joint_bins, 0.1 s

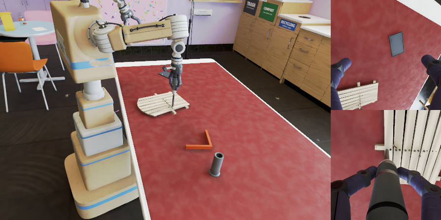R joints 106 31 -117 99 -70 10 67, 403 -262 168, -1 -2 -100, 0 100 -2, 26, tips 0 -19 145, 0 23 146. L joints 146 44 -124 130 -67 8 -1, 400 292 347, 43 0 -90, 90 13 42, 109, tips 0 63 146, 0 -62 147. Torso joints 529. Base. Camera -248 -1185 758, 45 70 -56, 86 -51 6

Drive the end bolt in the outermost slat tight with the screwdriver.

127 128 128 128 129 127 128 22 128 128 128 128 128 128 128 128 128 128 128 128 128 220 128 128 128 128 128 128 128 128 128 128
